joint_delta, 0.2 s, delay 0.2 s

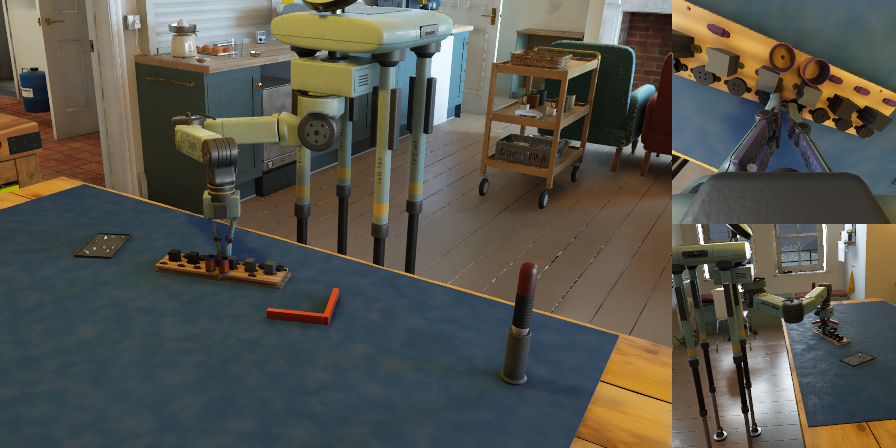R joints 65 86 -85 125 -91 95 -158, 621 -12 45, 1 1 -100, 62 -79 0, 6. Torso joints 617. Base. Camera 1723 986 707, -79 -49 -37, -53 85 2

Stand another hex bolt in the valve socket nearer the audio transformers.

R499498497498497498499498
